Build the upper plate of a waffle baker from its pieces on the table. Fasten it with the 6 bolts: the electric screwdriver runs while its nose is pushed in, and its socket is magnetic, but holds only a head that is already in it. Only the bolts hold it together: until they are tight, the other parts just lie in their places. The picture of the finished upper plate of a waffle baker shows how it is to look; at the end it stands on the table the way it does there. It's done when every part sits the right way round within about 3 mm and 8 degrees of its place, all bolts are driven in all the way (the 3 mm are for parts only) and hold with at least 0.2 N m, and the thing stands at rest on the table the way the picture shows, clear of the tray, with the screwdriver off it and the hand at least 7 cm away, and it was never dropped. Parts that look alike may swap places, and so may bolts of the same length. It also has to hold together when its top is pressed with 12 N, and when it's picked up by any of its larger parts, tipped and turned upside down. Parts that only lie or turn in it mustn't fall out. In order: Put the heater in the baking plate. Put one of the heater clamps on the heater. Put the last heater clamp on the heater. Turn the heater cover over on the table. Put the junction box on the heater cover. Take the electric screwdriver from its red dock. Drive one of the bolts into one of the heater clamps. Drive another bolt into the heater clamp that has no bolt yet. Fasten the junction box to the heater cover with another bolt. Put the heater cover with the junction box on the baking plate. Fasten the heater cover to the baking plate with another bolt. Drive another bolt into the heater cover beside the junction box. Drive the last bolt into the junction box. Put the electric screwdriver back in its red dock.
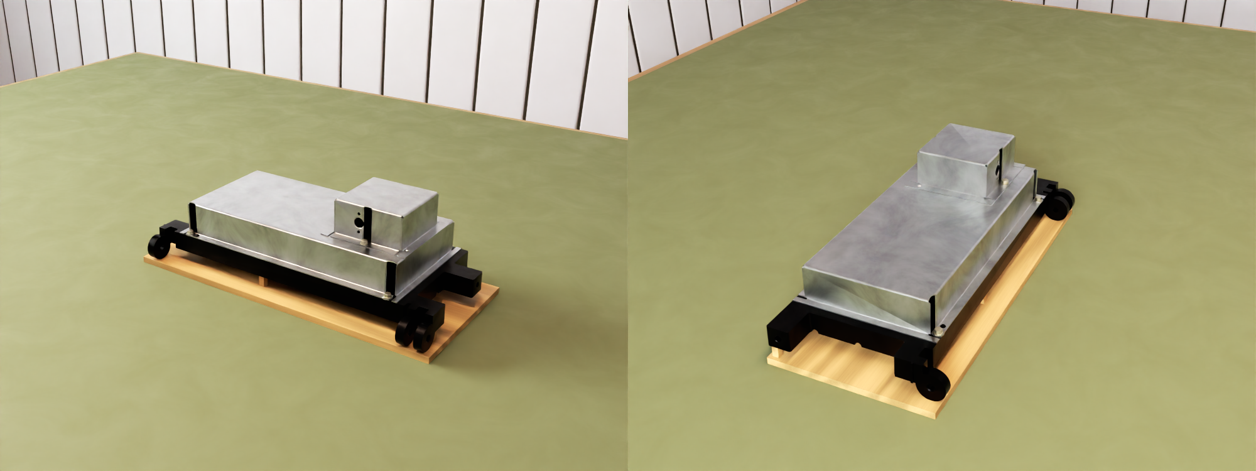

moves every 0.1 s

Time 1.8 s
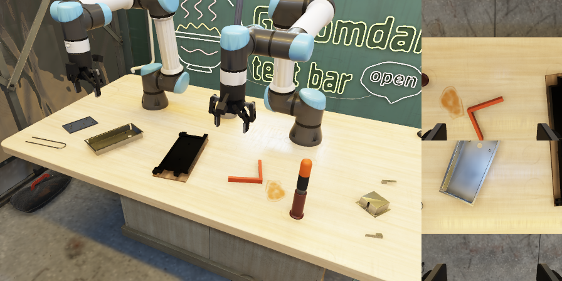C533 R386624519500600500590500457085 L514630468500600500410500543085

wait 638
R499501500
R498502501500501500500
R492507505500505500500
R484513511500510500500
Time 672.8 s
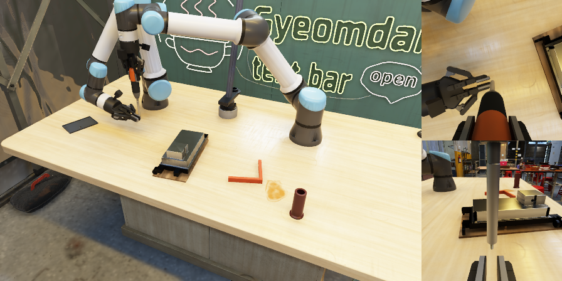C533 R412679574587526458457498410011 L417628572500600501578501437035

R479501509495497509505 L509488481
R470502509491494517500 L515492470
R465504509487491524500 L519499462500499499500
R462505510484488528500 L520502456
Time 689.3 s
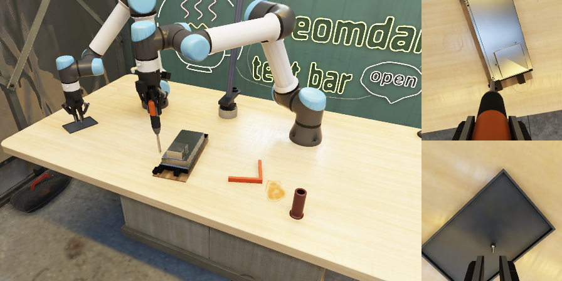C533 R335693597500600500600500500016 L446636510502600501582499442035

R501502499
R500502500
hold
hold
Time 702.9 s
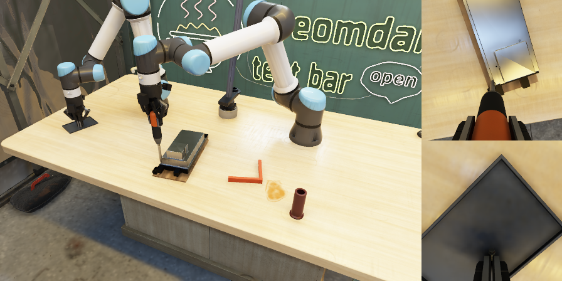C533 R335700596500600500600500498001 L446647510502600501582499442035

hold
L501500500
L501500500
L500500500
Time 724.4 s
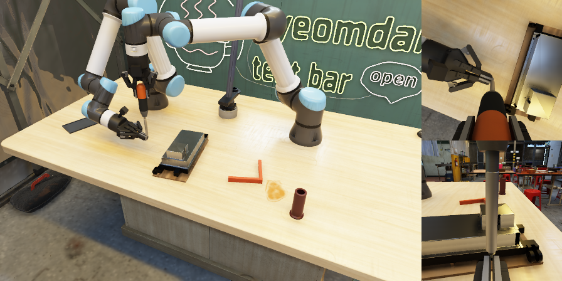C533 R428679534588523459457500410001 L432630532498600502600502499035

L500499501500509500500
L499500500500515500500
L499500500500516500500
hold
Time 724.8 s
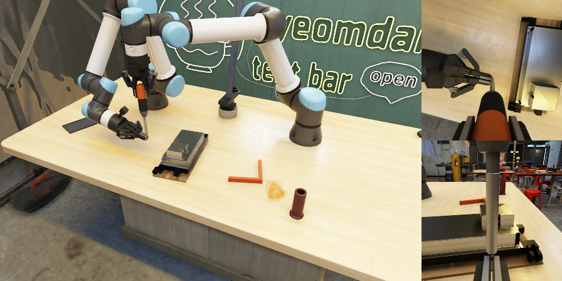C533 R428679534588523458457500410001 L431630532499600502598502481035

L501499500500498500500
L501499500500495500500
hold
L500499500500499499500
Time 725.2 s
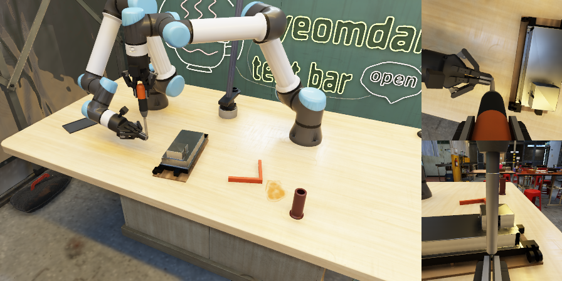C533 R428679534588523459457500410001 L432630532498600502599502483035

hold
hold
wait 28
L500500500
L500500500500495500500
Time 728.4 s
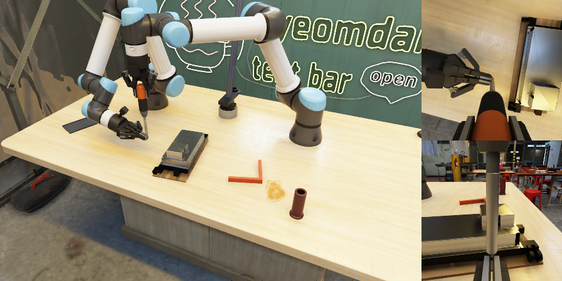C533 R428679534588523459457500410001 L431630532499600502599502485035

L501500500500488500500
L500500500500483499500
L499499500500482499500
L500500500500492499500
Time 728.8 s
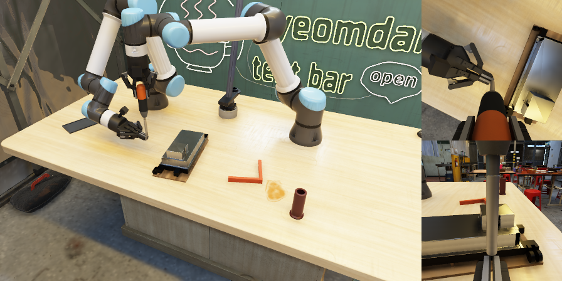C533 R428679534588523459457500410001 L431631532499600501600501508035

L500500500500506500500
L500500499500515500500
L501500499500518500500
L501500500500519500500
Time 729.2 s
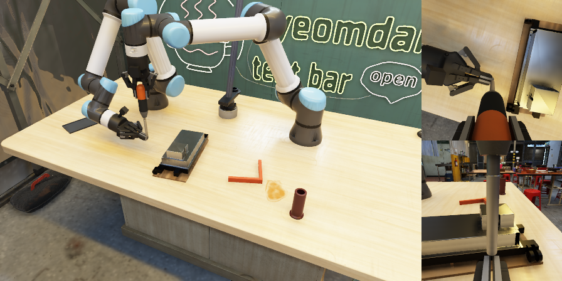C533 R428679534588523458457500410001 L432631532498600502599502486035

L501500500499519500500
L501499500499519499500
L500499500499518499500
L500500500500513499500
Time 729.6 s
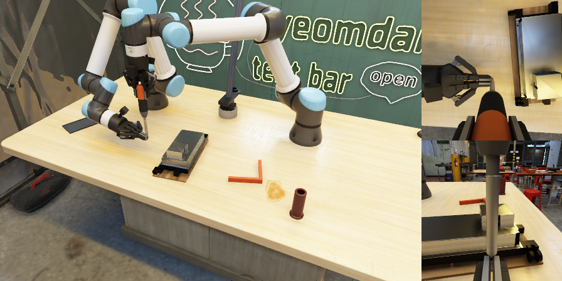C533 R428679534588523458457500410001 L432631532499600502592502462035

hold
hold
hold
hold
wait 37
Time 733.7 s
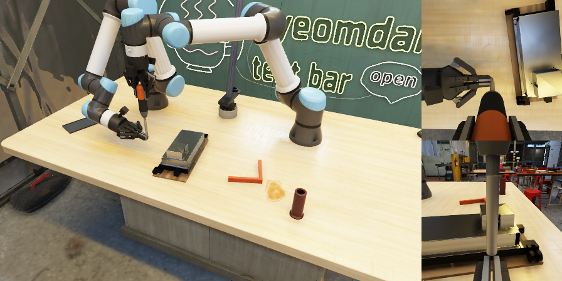C533 R428679534588523459457500410001 L432631532499600502591502458035

R500500500500500500514
R500500500500500500505
hold
hold
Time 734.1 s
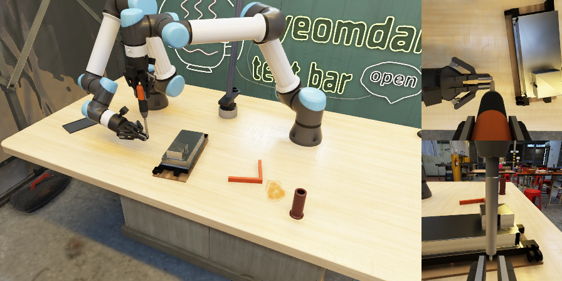C533 R428679534588523459457500410010 L432631532500600502591501458035

hold
R498500500 L500496500
R496500501 L501493499
R491499504498499503500 L506489496
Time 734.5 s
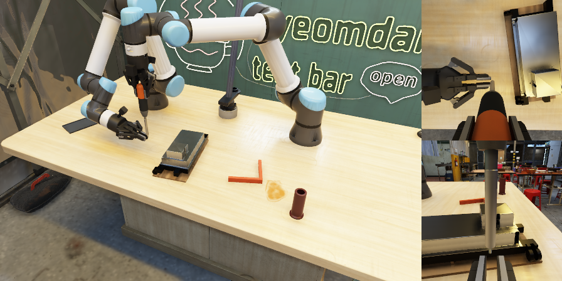C533 R427679534588524459458499409011 L432629532500600502591501458035

R486498507496498508540 L514487493499500500500
R484494508494496515540 L524488486
R484489507491493523535 L533494479499500499500
R484486507489490529500 L537500475500500498500
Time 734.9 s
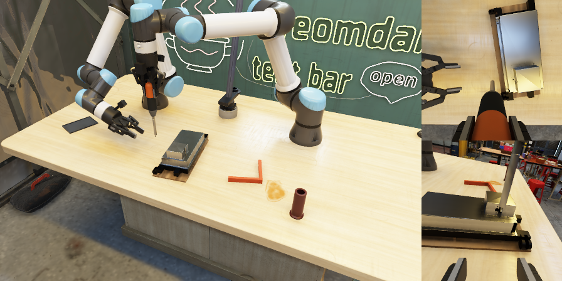C533 R420676537582542462468479408060 L444626524500600501591500458035

R486487506488487532500 L535504477500500498500
R487487506489484532500 L526505482499500498500
R487486506490482532500 L517505489
R487486506492481531500 L508503496
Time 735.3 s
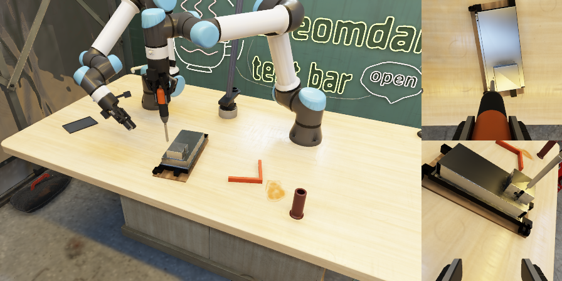C533 R414670540564571470505457410060 L454629518502600500591498458035

R486486506494479530500 L502500498
R487485506495477530500
R487484506497475529500
R487485506500475527500
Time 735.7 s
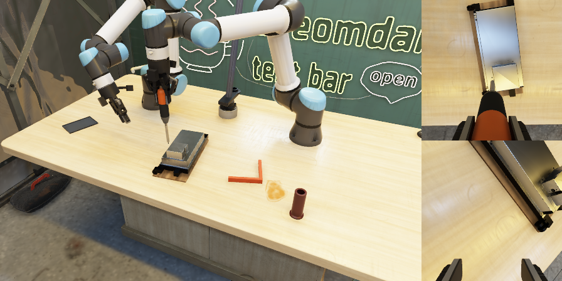C533 R408664543537591482553464423060 L454629518502600500591498458035

R486485507502474527500
R486486507504473525500
R487486507505474523500
R490489505505479518500
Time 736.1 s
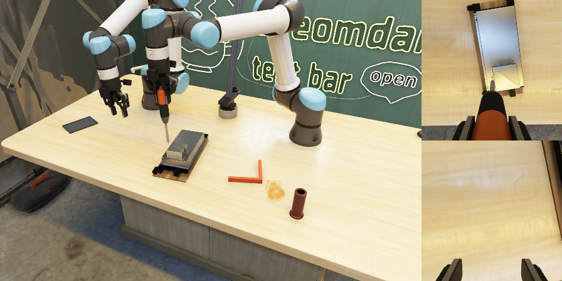C533 R402658546508600496586491449060 L454629518502600500590498457035

R494493502505486512500
R497497501503493506500
hold
hold
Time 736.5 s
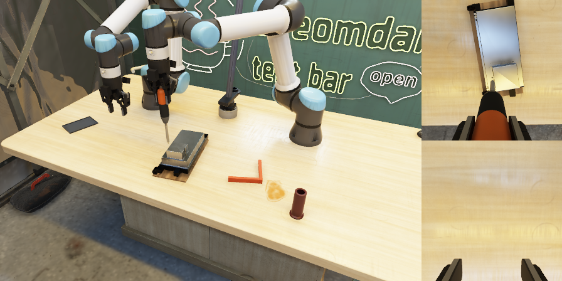C533 R401656546500600500590500457059 L454629518502600500591498458035

hold
hold
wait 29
L500500500
L499503500
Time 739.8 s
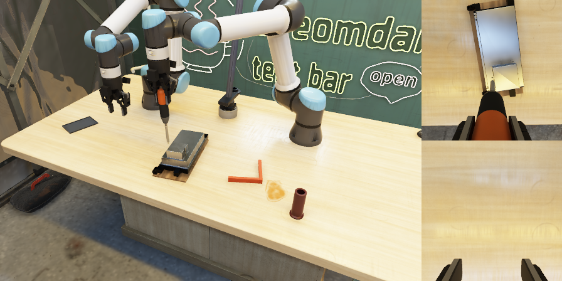C533 R401656546500600500590500457060 L454629518502600500591498458035

L499508500
L500515500
L501519500
L501517499
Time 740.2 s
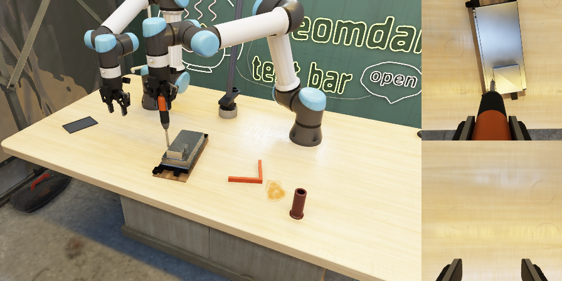C533 R401656546500600500590500457060 L454636518502600500590498457035

L501511500
L500506500
L500503500
L499500500
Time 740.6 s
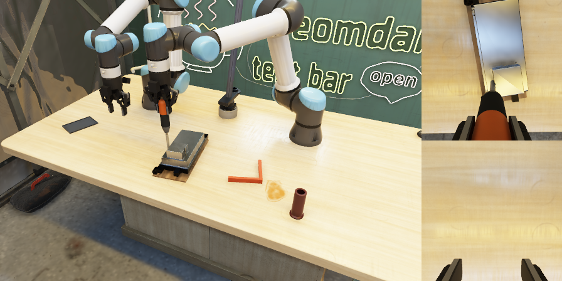C533 R401656546500600500590500457060 L454639517502600500590498457035

hold
hold
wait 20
L501500501
hold
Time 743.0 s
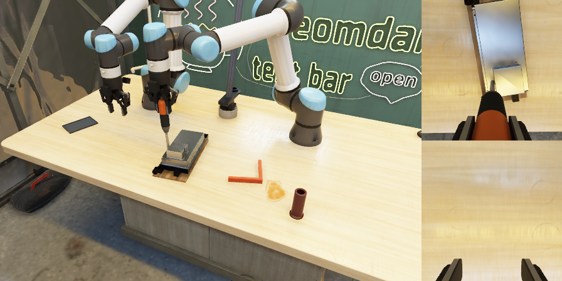C533 R401656546500600500590500457060 L453639517502600500591498458035

hold
hold
L500500500
hold
L500500500
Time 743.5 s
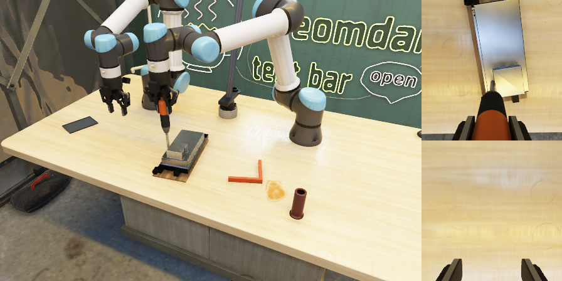C533 R401656546500600500590500457060 L454640518502600500591498458035

L500500500
hold
L500500500
L500500500
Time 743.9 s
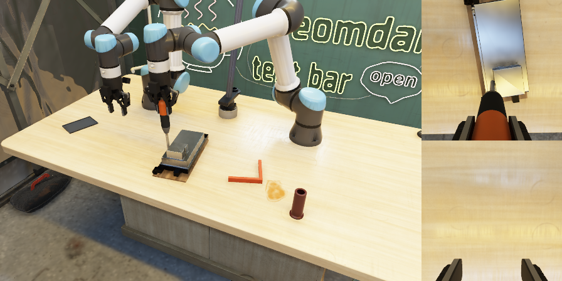C533 R401656546500600500590500457060 L454640518502600500591498458035

L501500500
L501500500
L501500501
L500500501
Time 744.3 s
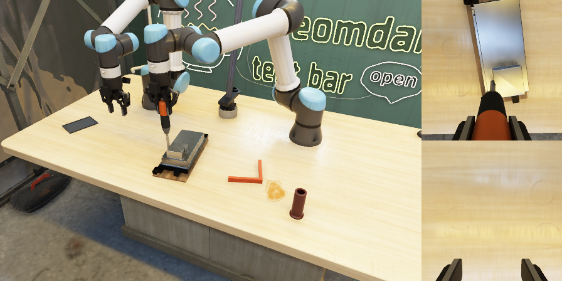C533 R401656546500600500590500457060 L454641518502600500591498458035

L499500500
L499500499
L500500498
L501500500
